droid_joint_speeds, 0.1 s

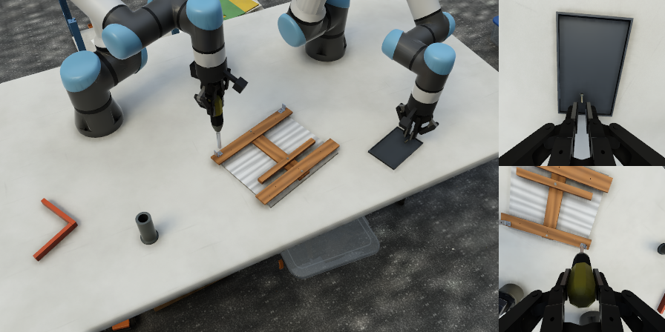R joints 24 -10 118 108 90 -11, 373 -133 225, 1 1 -100, 57 -82 0, 33. L joints -15 16 122 138 90 97, 559 412 43, 0 0 -100, -93 -37 0, 11. Camera 1210 -422 1073, -56 26 -78, 43 90 -1

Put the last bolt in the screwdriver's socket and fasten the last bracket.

[0.00, 0.00, 0.00, 0.00, 0.00, 0.00, 0.74, 0.00, 0.06, 0.02, 0.09, 0.00, 0.00, 0.87]
